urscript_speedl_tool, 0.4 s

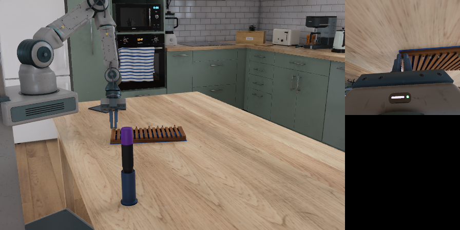R -261 477 1549, 3 90 -43, 99 2 12, 6. Base. Camera 513, 0 27 96, 100 0 0

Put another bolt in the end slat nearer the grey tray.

speedl(in_tool([-0.002, -0.007, 0.001, 0.00, 0.00, 0.00]), a=5)
rq_move(255)
set_base([0.000, 0.000, 0.000])
